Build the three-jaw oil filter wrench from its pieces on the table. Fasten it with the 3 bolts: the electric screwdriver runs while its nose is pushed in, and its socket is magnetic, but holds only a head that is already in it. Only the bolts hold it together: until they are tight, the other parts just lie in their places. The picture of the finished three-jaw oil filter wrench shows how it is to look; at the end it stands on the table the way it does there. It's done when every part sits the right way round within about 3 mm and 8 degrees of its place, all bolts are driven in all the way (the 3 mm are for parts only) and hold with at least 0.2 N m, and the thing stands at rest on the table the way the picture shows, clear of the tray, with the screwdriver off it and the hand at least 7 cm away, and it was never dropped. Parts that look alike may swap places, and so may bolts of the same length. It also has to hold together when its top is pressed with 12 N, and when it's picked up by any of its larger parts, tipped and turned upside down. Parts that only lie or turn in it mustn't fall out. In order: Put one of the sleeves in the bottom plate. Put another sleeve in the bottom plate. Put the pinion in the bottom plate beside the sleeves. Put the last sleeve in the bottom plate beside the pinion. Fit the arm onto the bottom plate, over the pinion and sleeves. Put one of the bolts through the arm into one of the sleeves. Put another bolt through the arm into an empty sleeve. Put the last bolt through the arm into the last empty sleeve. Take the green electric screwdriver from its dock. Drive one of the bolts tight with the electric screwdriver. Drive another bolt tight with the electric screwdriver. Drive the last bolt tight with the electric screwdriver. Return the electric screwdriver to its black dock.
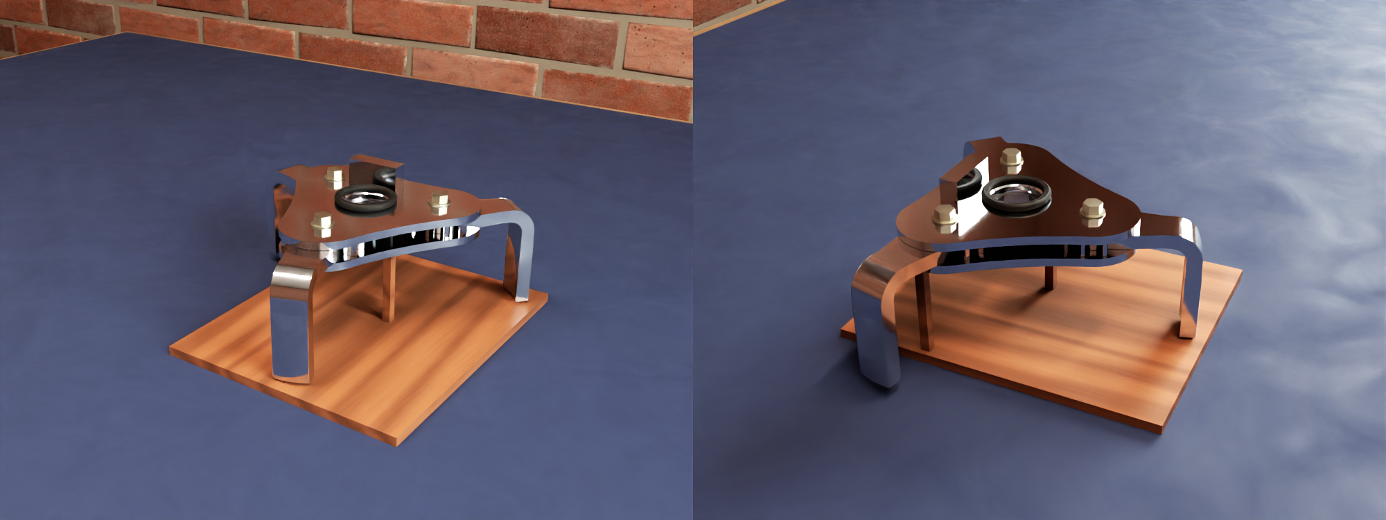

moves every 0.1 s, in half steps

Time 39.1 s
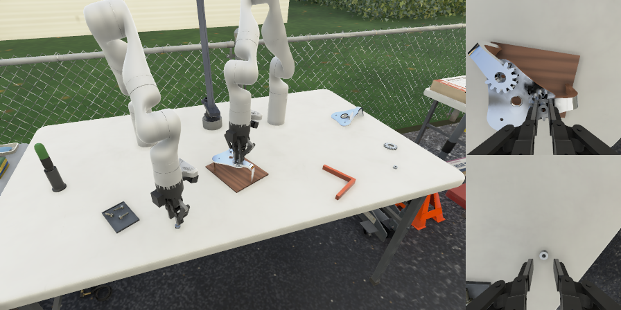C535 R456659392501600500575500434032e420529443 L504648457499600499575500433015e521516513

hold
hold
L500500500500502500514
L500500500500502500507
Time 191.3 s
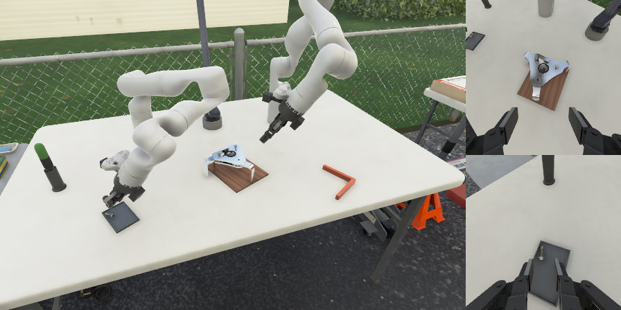C535 R406652404442579517542511590030e483579461 L527619449452584524545500589075e566519501

R490524491495502504500e506532498
R499516498
R502510499
hold
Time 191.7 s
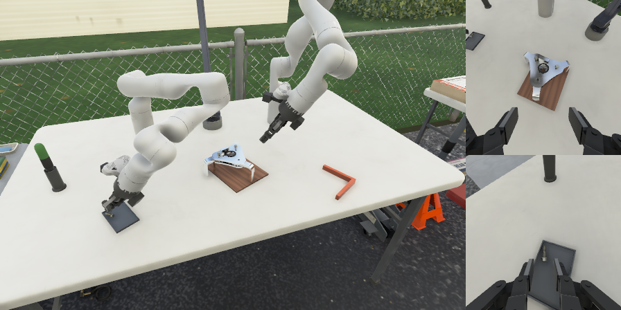C535 R405655403441579516542513590030e484584460 L527619449452584524545500589075e566519501

hold
hold
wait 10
R498500501500500500488
R496504501
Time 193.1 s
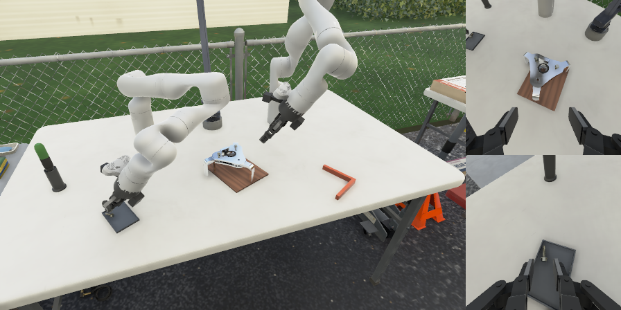C535 R405655403441579516542513590030e484584460 L527619449452584524545500589075e566519501

R493510503
R487520505
R481528506
R483530505
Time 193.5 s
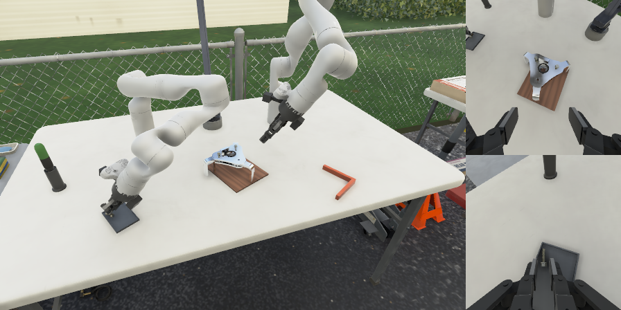C535 R402660404441579516542513590018e484585460 L527619449452584524545500589075e566519501

R486526503498498501500
R494520502
R498514501
R502508499
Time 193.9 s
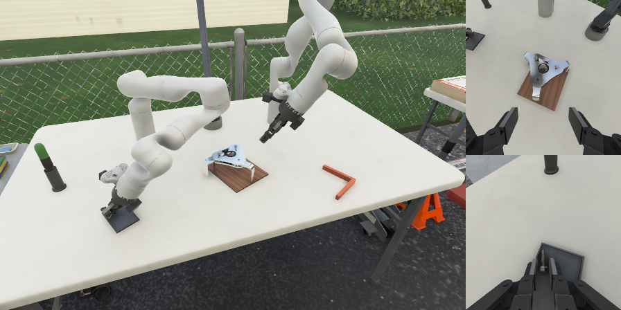C535 R401664404440579515541514590018e484588460 L527619449452584524545500589075e566519501

R500504500
R500502500
R500500500500500500482
hold
hold
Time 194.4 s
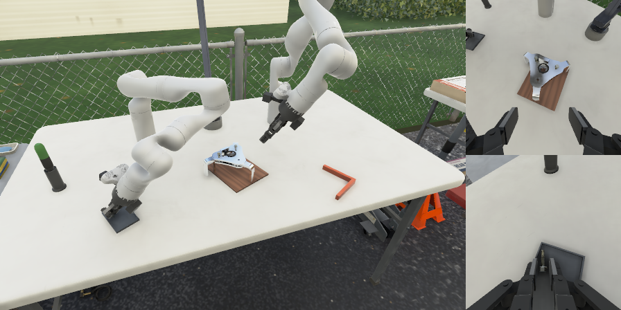C535 R401664404440579515541514590014e484588460 L527619449452584524545500589075e566519501

hold
hold
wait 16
R498498501
R498496501
